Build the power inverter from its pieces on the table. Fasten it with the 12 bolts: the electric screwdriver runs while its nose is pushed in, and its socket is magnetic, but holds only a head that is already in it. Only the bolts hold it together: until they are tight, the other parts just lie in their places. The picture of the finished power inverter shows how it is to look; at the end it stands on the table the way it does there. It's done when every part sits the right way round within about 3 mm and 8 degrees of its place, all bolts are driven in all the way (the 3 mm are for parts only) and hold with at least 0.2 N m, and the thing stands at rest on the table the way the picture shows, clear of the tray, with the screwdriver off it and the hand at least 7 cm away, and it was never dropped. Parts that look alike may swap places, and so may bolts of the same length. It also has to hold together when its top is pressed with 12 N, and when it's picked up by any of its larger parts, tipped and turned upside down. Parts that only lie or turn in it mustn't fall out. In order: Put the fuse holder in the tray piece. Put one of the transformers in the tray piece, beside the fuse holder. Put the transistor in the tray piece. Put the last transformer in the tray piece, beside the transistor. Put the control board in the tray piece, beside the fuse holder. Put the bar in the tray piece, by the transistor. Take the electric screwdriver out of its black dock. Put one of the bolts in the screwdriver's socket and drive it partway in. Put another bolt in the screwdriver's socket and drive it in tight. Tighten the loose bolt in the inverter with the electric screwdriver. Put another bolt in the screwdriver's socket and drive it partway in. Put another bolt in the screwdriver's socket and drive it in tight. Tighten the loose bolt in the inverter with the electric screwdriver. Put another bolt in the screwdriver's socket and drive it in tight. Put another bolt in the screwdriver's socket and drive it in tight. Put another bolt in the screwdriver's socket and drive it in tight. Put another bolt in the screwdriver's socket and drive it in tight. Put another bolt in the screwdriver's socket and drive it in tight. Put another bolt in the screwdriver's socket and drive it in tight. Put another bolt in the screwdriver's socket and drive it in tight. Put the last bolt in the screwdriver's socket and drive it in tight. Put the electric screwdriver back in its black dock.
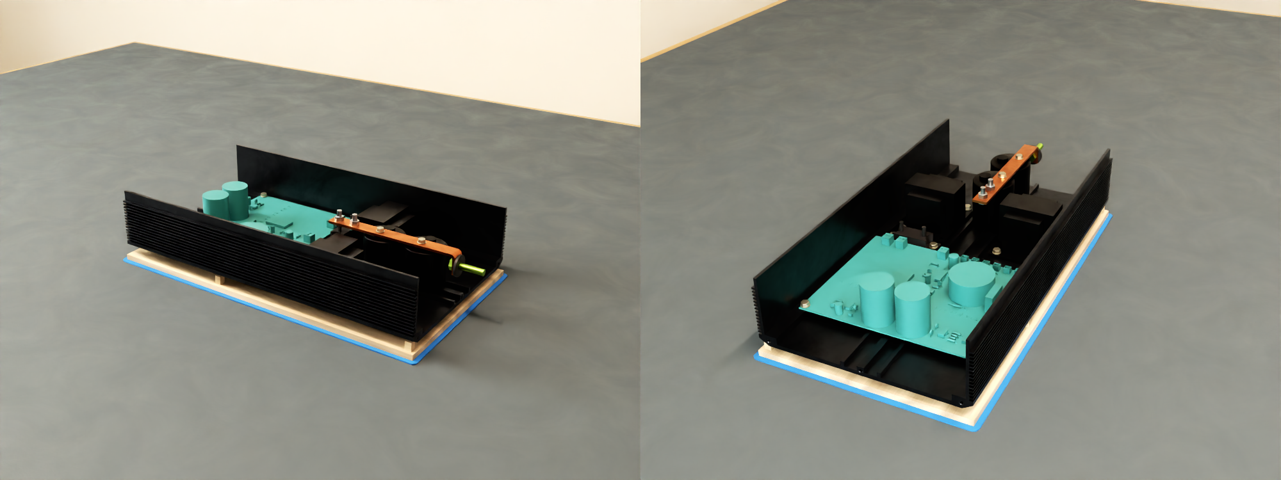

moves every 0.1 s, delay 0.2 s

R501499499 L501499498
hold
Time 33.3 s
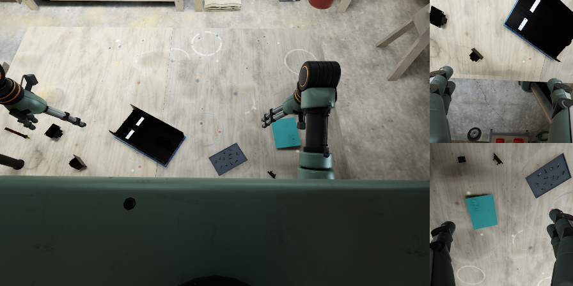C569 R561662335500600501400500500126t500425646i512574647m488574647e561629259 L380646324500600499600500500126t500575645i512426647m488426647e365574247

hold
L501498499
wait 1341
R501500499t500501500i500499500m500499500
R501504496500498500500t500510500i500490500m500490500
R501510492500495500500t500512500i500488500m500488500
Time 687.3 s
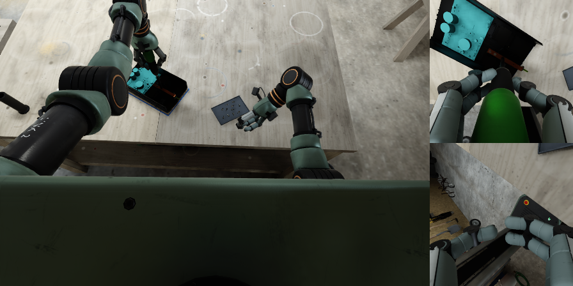C569 R525673334439573469565569534009t500486629i512512631m488512631e560626272 L441660393497600499600503493020t500521645i512486646m488483646e442591314

hold
hold
hold
hold
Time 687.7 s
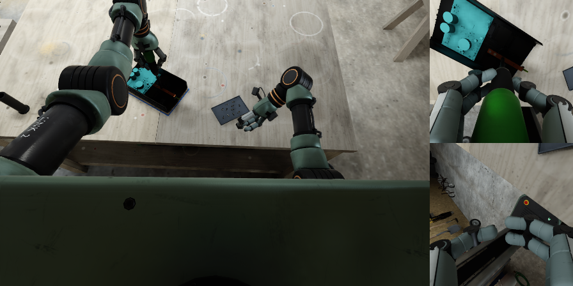C569 R525673334439573469565569534009t500486629i512512631m488512631e560626272 L441660393497600499600503493020t500521645i512486646m488483646e442591314

hold
L499499497
L499495498
L499495498
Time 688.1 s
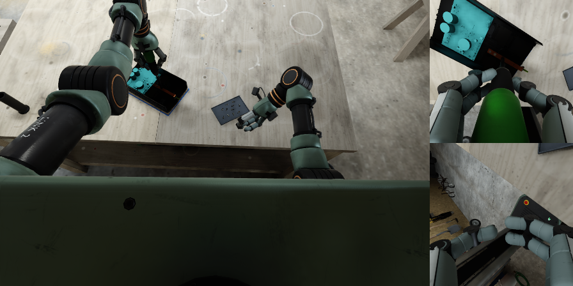C569 R525673334439573469565569534009t500486629i512512631m488512631e560626272 L441660393497600499600503493020t500521645i512486646m488483646e442591314

hold
hold
Lt500469484
hold
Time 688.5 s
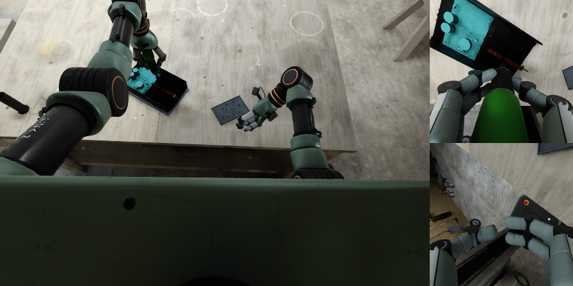C569 R525673333439573469565569534009t500486629i512512631m488512631e560626271 L441660392497600499600502493020t500522645i512486646m488483646e442592312

hold
hold
hold
hold
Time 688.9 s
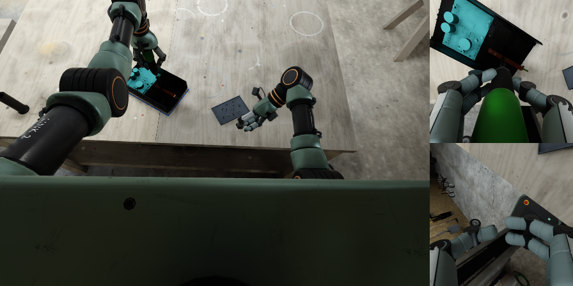C569 R525673333439573469565568534009t500486629i512512631m488512631e560626271 L441660392497600499600502493020t500522645i512486646m488483646e442592313

hold
hold
hold
hold
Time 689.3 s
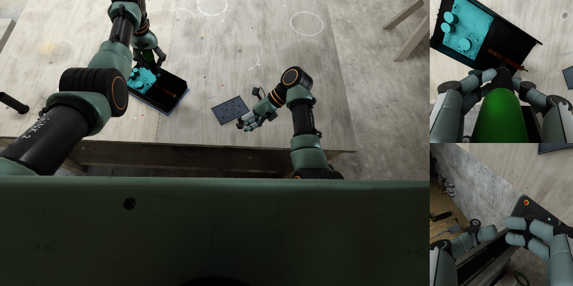C569 R525673333439573469565568534009t500486629i512512631m488512631e560626271 L441660392497600499600502493020t500522645i512486646m488483646e442592313

hold
hold
hold
hold
hold
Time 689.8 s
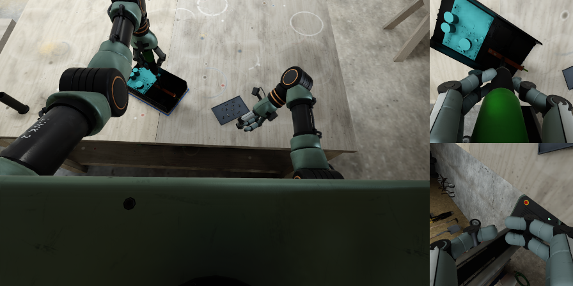C569 R525673333439573469565568534009t500486629i512512631m488512631e560626271 L441660392497600499600502493020t500522645i512486646m488483646e442592313

hold
hold
hold
hold
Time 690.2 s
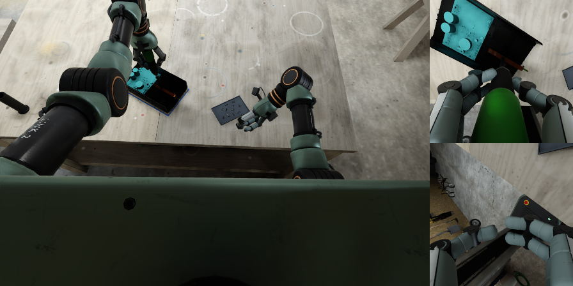C569 R525673333439573469565568534009t500486629i512512631m488512631e560626271 L441660392497600499600502493020t500522645i512486646m488483646e442592313

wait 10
R502500499499502499500t500502499i500499499m500499499 L500495498
R506503501497505496500t500504499i500497499m500497499 L500494498
R511508504494511491500t500506498i500495498m500496498 L501490498
R518513508491519485500t500506496i500494497m500495497 L501483497
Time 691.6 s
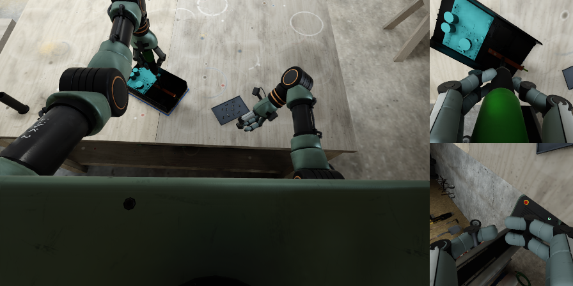C569 R526674334440574469568567530006t500488629i512511630m488511630e561626271 L441659393497600499600502493020t500521645i512486646m488483646e442591313

R524518511488526481500t500498502i500501501m500501501 L504479496500499498500
R528520513487530478500t500496503m500502502 L509479494501498495500
R531522514488532476500t500496503i500503502 L517485489503497491500
R531522515489534476500 L527496484504495485500
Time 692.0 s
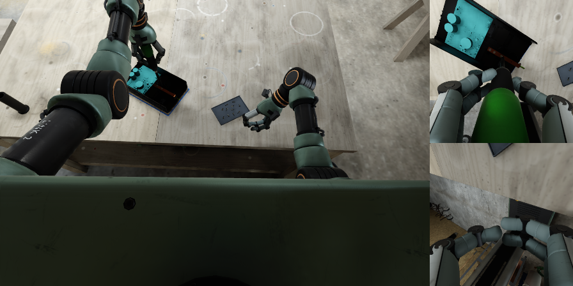C569 R536682339451584476587548491002t500490629i512509630m488510630e563625273 L443652392501600500600499494020t500521645i512486646m488483646e442594311

R531523515491535476500 L533505479504493480500
R533524516493536476500 L535509478504492478500
R532523515495534478500 L535511479503491478500
R529520514498530480500 L535511480502490478500
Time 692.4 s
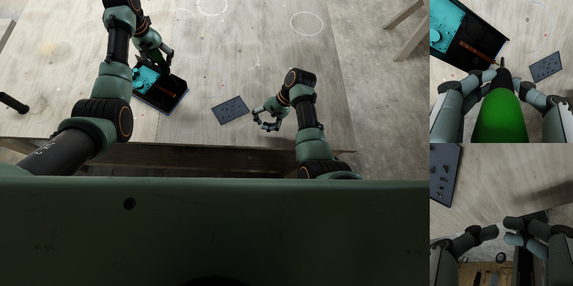C569 R550693346473595483580512441005t500488630i512510631m488510631e564623277 L457653385527596508596473503020t500521645i512486646m488483646e441608300

R524517511499525483500 L535512479501490477500
R516511506500517489500 L535512479500490477500
R508505503501509494500 L534513479499489477500
L533512480499489478500
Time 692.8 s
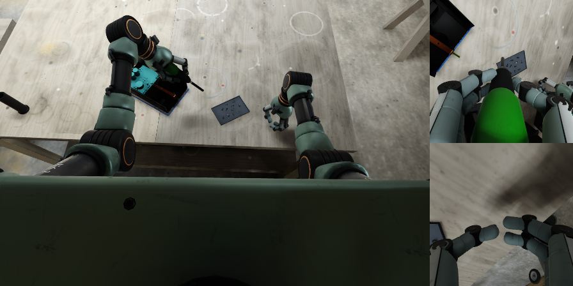C569 R561701352490599487554494416005t500488630i512510631m488510631e564620282 L473659376555582516581443516020t500521645i512486646m488483646e441618287

L532512480498489479500
L529510483498490481500
L523508487498492485500
L515505491498495490500
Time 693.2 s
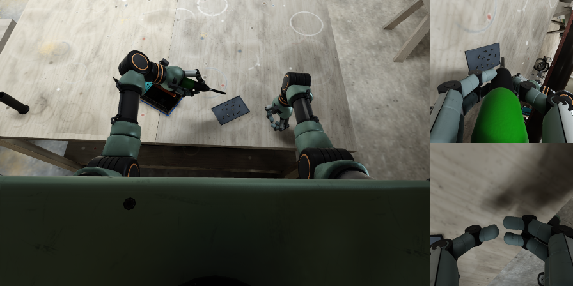C569 R561701352492599488551494414005t500488630i512510631m488510631e563620283 L487664369574563524556422528020t500521645i512486646m488483646e443625275

R500499499 L508501495499498494500
L503500497500499498500
hold
hold
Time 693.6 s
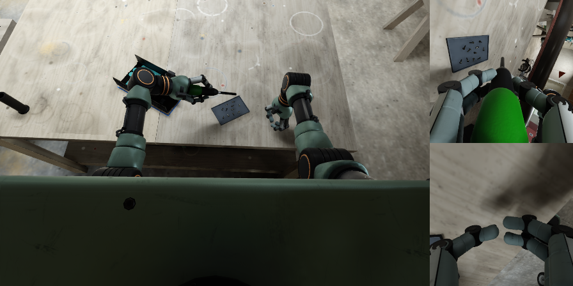C569 R561701352492599488551494415005t500488630i512510631m488510631e563620283 L492666367579555527546418533020t500521645i512486646m488483646e445626271

hold
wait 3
B501503500
B505512500
B511525500
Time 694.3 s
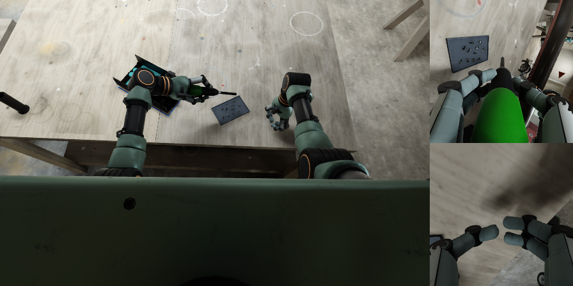C569 R561701352492599488552494415005t500488630i512510631m488510631e563620283 L492666367578556527547418532020t500521645i512486646m488483646e444626271

B516538501
B520548501
B522553501
B524556502
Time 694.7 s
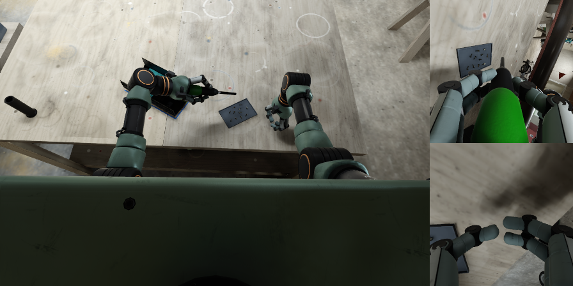C569 R560702353492599488552494415005t500488630i512510631m488510631e562620284 L491666368578556528547418532020t500521645i512486646m488483646e443626272

B523555502
B521550501
B518542501
B514532501
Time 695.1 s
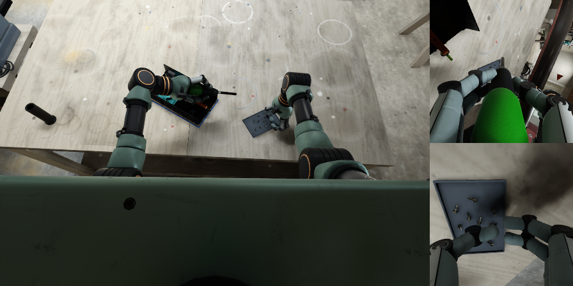C569 R562701352492599488551493415005t500488630i512510631m488510631e564620282 L492666367579555527547418532020t500521645i512486646m488483646e446626270

B508519500
B503507500
hold
hold
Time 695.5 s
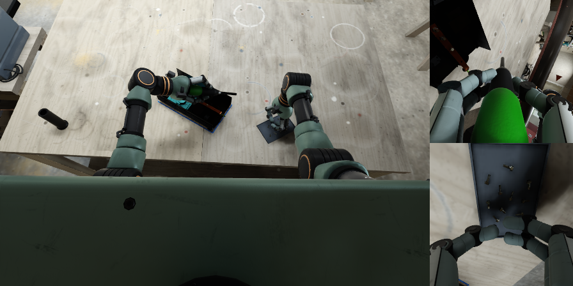C569 R563701351492599488551493415005t500488630i512510631m488510631e566620281 L493666366579555527546418532020t500521645i512486646m488483646e447626270

hold
hold
hold
hold
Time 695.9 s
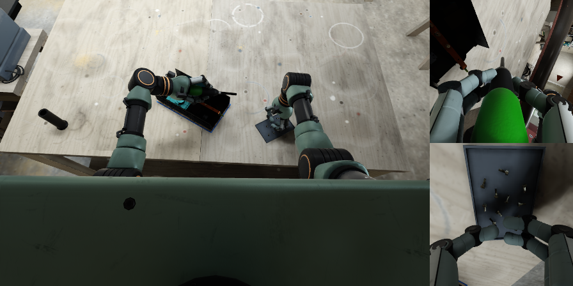C569 R561702352492599488552494415005t500488630i512510631m488510631e563620283 L492666367578556527547418532020t500521645i512486646m488483646e444626271

hold
hold
hold
hold
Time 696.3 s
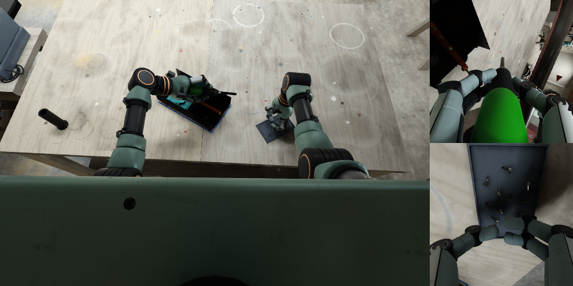C569 R561701352492599488552494415005t500488630i512510631m488510631e563620283 L492666367579555527547418532020t500521645i512486646m488483646e445626271

hold
hold
hold
hold
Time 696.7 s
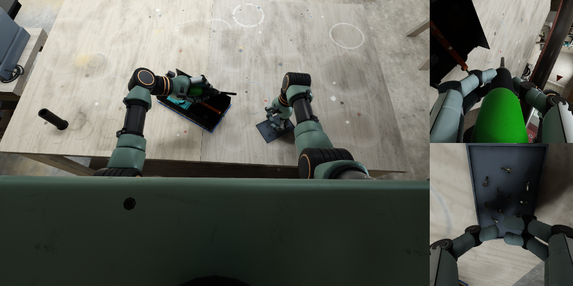C569 R561701352492599488552494415005t500488630i512510631m488510631e563620283 L492666367579555527547418532020t500521645i512486646m488483646e445626271

hold
hold
hold
hold
hold
hold
hold
hold
hold
hold
hold
hold
hold
Lm500528486
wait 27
R500501498
R500504497
R500509497
R500513497500500499500
